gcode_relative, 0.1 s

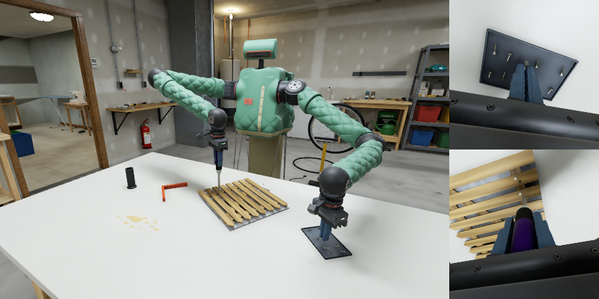R 715 51 167, 0 1 -100, -56 -83 -1, 30. L 836 538 32, 0 -1 -100, -70 -72 1, 2. Base. Camera 1536 539 539, -83 -46 -31, -48 88 0

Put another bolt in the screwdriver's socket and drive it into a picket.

T1 G91 G1 X0.0 Y0.0 Z0.0 A0.0 B0.0 C0.0 S19.4
T2 G91 G1 X-8.4 Y-5.0 Z10.1 A-2.7 B-0.3 C-1.3 S3.6
